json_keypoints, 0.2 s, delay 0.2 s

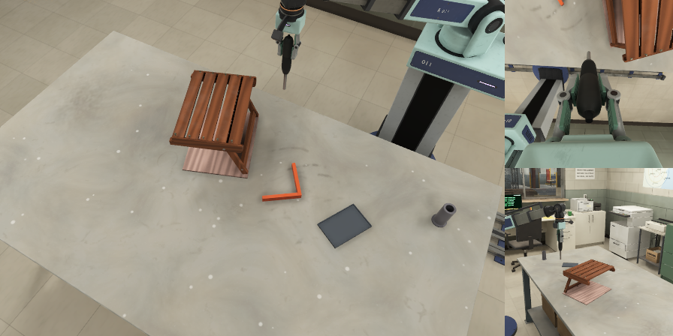R 505 -441 381, 0 1 -100, 11 -99 -1, 30. Base. Camera 1379 -60 1177, -48 -27 -83, -50 87 0
{"arm": {"points": [504.4, -441.9, 500.6, 502.0, -416.4, 380.7, 507.5, -465.9, 380.4]}, "base": [0.0, 0.0, 0.000]}

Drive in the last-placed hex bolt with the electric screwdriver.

{"arm": {"points": [491.1, -548.2, 511.5, 489.0, -528.5, 391.6, 493.4, -567.4, 391.5]}}
